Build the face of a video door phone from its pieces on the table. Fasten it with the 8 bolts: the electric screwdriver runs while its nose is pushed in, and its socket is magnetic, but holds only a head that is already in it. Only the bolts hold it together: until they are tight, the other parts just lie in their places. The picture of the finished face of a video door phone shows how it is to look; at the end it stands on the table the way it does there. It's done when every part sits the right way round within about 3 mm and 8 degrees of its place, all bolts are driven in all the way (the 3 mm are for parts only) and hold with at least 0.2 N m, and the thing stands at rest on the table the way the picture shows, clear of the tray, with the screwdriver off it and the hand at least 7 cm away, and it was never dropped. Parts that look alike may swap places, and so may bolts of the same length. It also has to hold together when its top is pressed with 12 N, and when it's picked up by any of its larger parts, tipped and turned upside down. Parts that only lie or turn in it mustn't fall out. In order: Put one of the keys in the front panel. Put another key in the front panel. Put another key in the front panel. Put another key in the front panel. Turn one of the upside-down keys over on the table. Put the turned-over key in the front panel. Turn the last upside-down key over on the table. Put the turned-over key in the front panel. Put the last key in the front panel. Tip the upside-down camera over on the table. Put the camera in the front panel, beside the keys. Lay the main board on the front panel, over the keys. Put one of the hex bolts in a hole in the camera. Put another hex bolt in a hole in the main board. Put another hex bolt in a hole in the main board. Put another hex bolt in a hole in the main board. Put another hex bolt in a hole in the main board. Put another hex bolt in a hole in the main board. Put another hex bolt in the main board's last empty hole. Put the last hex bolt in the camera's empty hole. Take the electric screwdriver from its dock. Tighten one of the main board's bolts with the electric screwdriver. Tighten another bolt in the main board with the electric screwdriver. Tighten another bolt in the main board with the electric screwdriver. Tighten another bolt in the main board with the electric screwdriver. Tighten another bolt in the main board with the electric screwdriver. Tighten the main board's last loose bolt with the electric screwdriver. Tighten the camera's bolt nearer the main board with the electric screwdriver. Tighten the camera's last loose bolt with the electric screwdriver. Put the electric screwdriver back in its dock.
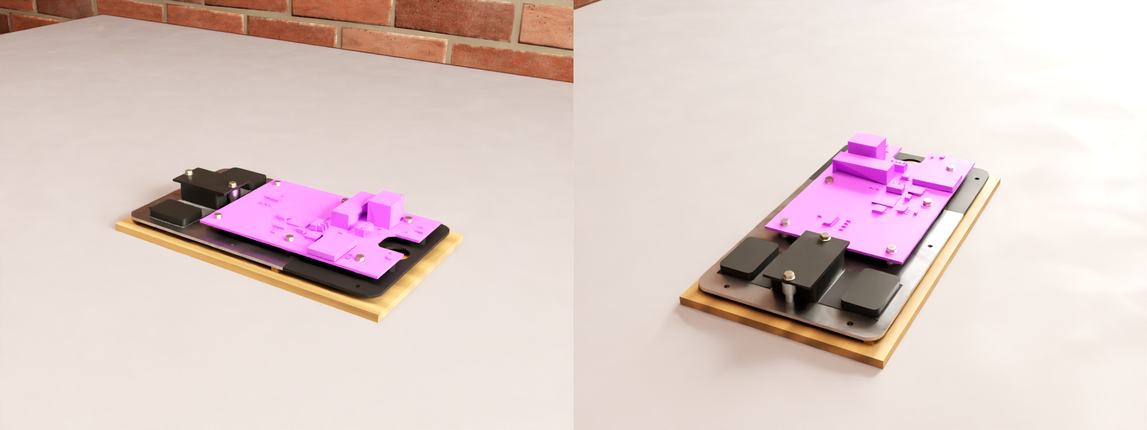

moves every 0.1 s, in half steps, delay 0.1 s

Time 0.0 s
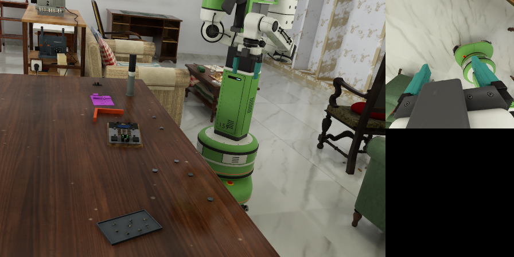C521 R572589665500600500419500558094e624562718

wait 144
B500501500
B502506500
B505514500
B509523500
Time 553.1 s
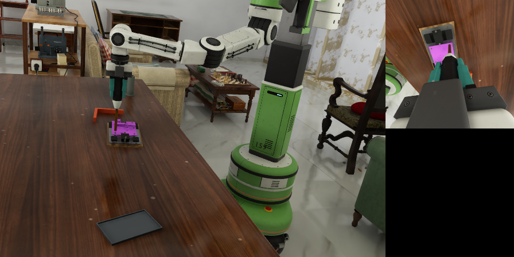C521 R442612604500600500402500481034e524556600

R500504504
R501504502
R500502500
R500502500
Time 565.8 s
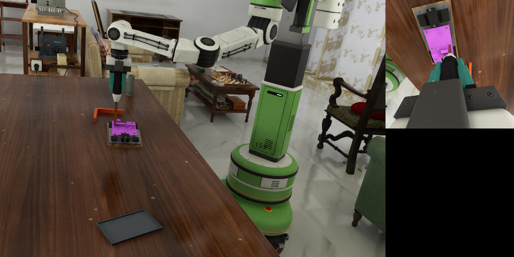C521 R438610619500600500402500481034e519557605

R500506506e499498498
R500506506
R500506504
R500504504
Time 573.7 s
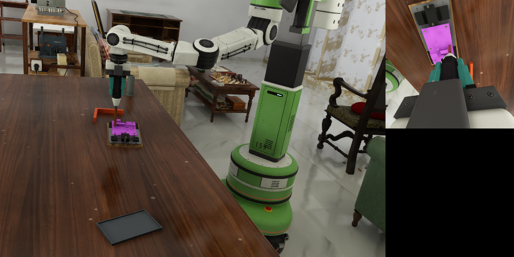C521 R438615620500600501402500481034e519560606

hold
R499510498
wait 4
R499512498
hold
hold
hold
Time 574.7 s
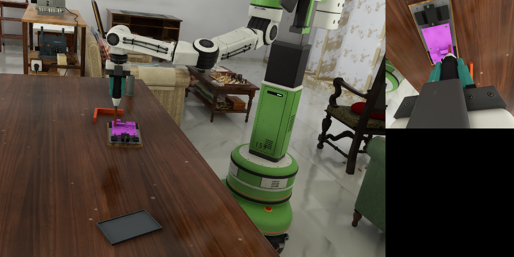C521 R438615620500600501402500481034e519560606

hold
R501514497
hold
hold
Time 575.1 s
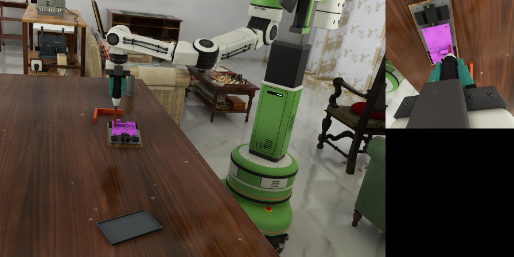C521 R438615620500600501402500481034e519560606

hold
R499516498
hold
hold
hold
hold
R501518497
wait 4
R501520497
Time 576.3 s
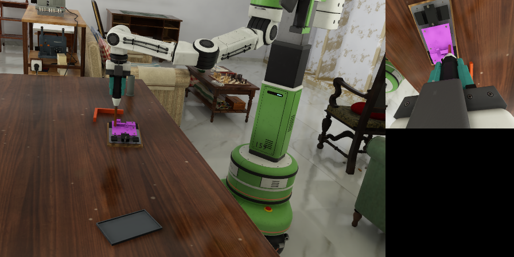C521 R438615620500600501402500481034e519560606

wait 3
R498522496
hold
hold
R501522497
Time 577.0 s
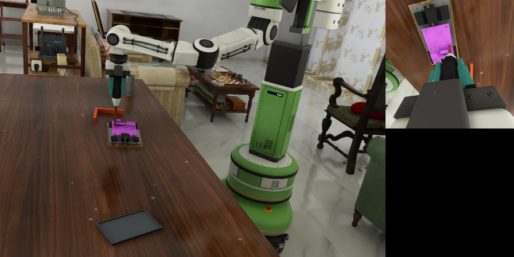C521 R438615620500600501402501481034e519560606

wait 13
R501520497
hold
hold
R498518496
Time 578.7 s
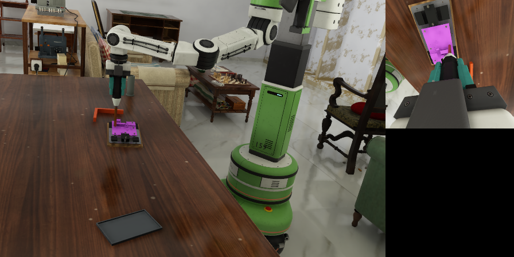C521 R438615620500600501402500481034e519560606

hold
hold
R501516497
R500516496
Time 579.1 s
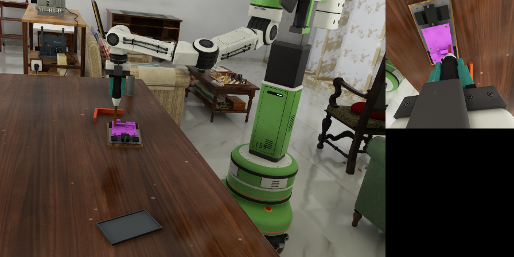C521 R438615620501600501402501481034e519560606

hold
R498514496
hold
R499512498
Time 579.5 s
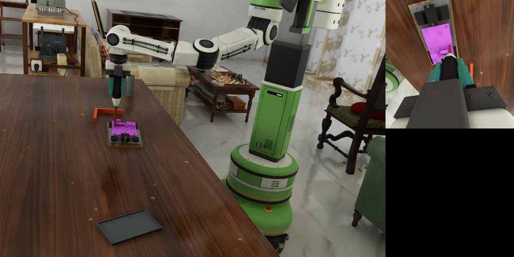C521 R438615620500600501402501481034e519560606

hold
R498510496
hold
hold
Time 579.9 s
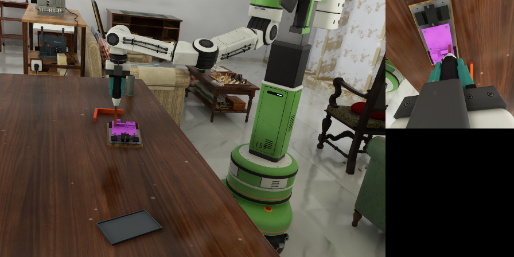C521 R438615620501600501402501481034e518560606

R499508498
hold
R498506496
R500506496
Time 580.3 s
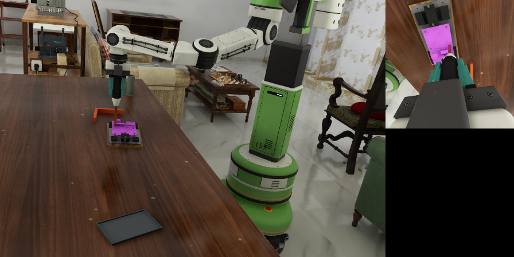C521 R438615620501600501402501481034e518560606

hold
hold
hold
R501506497
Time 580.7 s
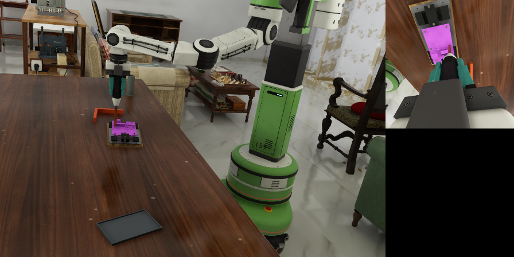C521 R438614620501600501402501481034e519560606

hold
R500506500
hold
hold
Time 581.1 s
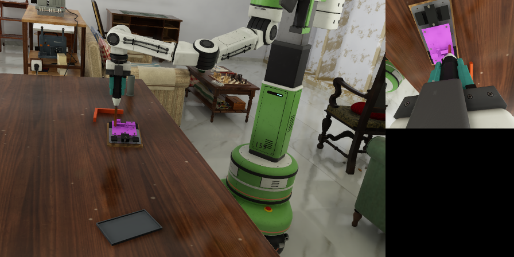C521 R438614620500600500402500481034e519560605

hold
R499506498
hold
hold
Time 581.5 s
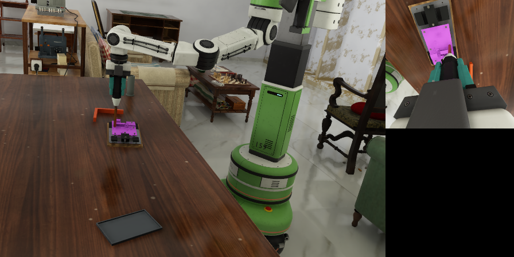C521 R438615620500600500402500481034e519560606

hold
R499506498
hold
hold
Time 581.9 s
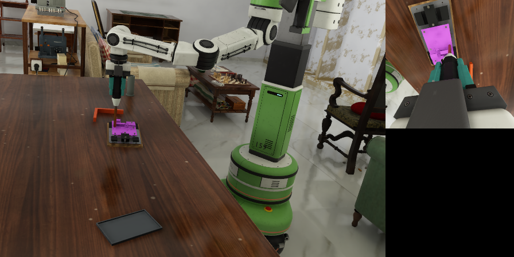C521 R438615620500600500402500481034e519560606

hold
hold
R501506497
hold
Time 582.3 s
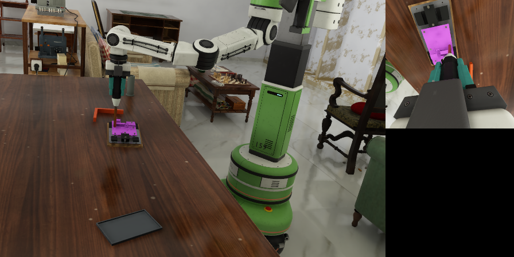C521 R438615620500600500402500481034e519560606

hold
R500506500
hold
hold
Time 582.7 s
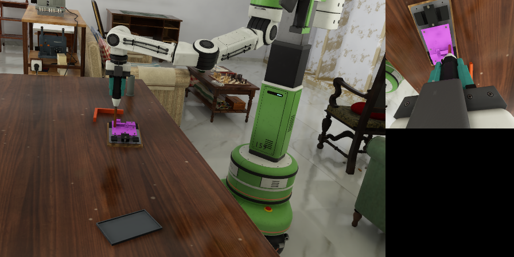C521 R438615620500600501402500481034e519560606

hold
hold
R499506498
hold
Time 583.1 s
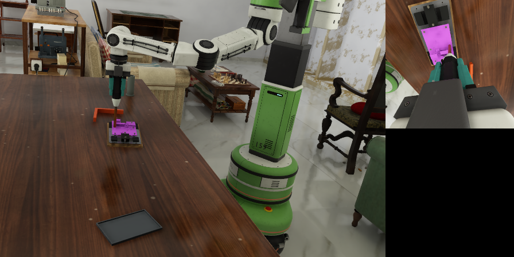C521 R438615620500600500402500481034e519560606

hold
R502506499
hold
hold
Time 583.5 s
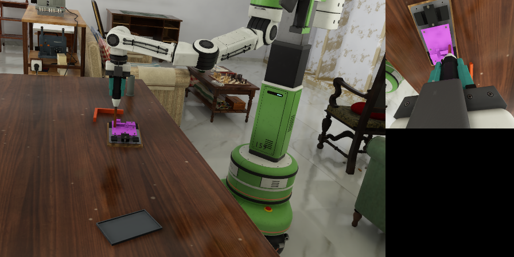C521 R438615620500600500402500481034e519560606

R499506498
hold
R500506500
R502508499
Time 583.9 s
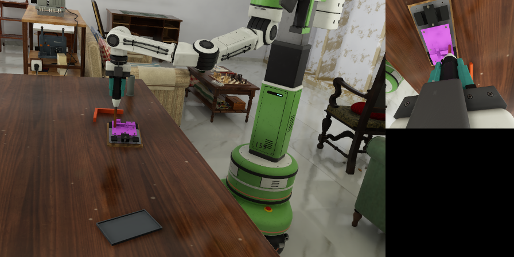C521 R438616620500600500402500481034e519560606

hold
hold
R499506498
hold
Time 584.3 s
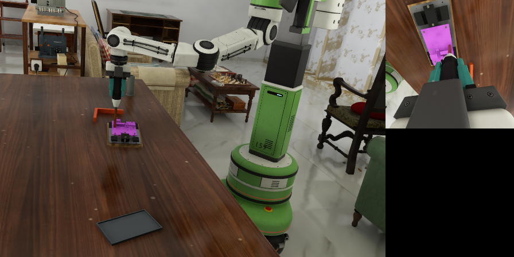C521 R438616620500600500402500481034e519561606

R499508498
hold
hold
R501508497
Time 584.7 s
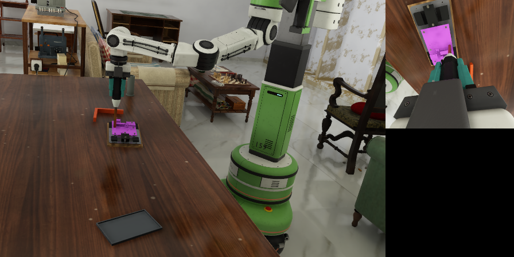C521 R438616620500600500402500481034e519561606

hold
hold
R500508500
hold
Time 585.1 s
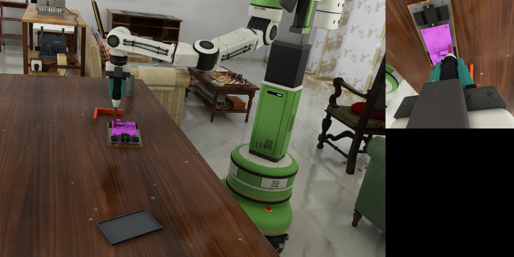C521 R438616620500600501402500481034e519561606

hold
R499510498
hold
hold
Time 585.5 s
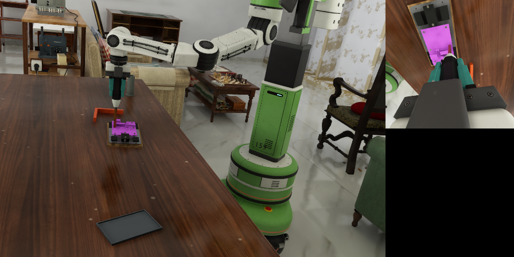C521 R438616620500600500402500481034e519561606

hold
hold
hold
hold
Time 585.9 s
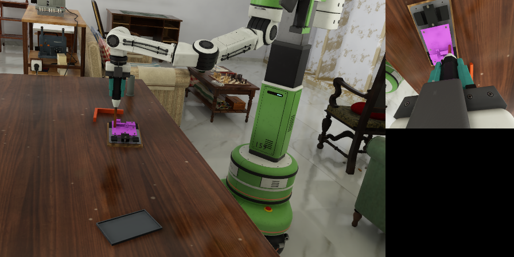C521 R438616620500600500402500481034e519561606

hold
hold
hold
hold
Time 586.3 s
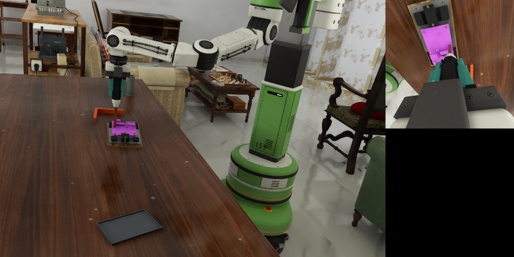C521 R438616620500600500402500481034e519561606

hold
hold
hold
hold
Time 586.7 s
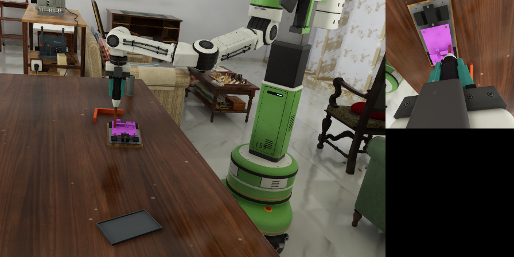C521 R438616620500600500402500481034e519561606

hold
hold
hold
hold
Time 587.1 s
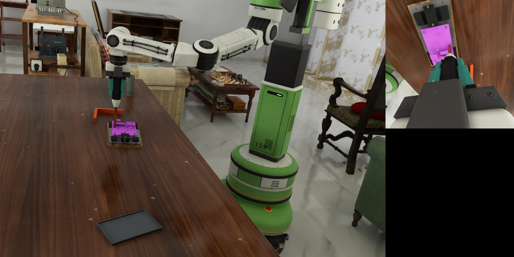C521 R438616620500600500402500481034e519561606

hold
R502508499
hold
R500504496501500502500
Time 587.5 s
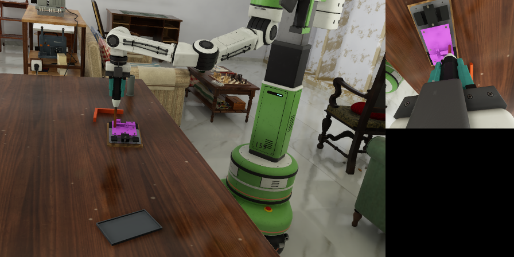C521 R438616620500600500402500481034e519561606

R501502491503500503500
R504502483510498504500
R505504476516498507500
R506508467523500508500
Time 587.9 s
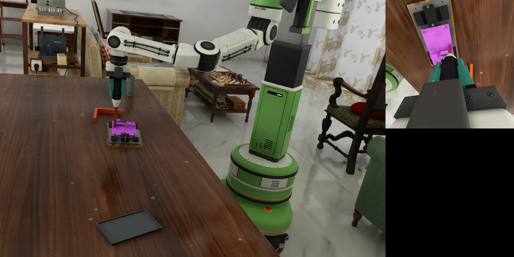C521 R438616618499600505402500481034e521561605

R505510461527500508500
R507510460529500507500
R507508465525500507500
R505504474518500506500
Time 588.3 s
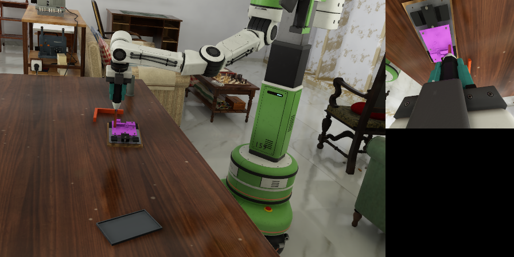C521 R440616611494597525402499481034e525565602

R501498482510500502500
R499486498498500501500
R496472512488498498500
R494462528481500497500e493474494
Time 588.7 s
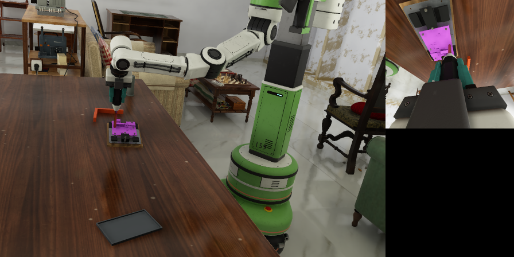C521 R440617608492594533402499481034e526566602

R492466544477500497500
R490474560474500494500
R489480572474500494500
R489488574476500495500
